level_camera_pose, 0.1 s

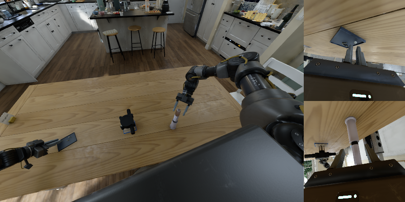R 188 593 379, -39 64 -66, 86 0 -50, 60. L -634 698 211, 30 72 63, -91 0 42, 11. Base. Camera 1493, 0 78 62, 100 0 0
R547648345461564434586500450060 L342675303530572563409500542011 B500500500

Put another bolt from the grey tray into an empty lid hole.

L341676303529572563409500542021
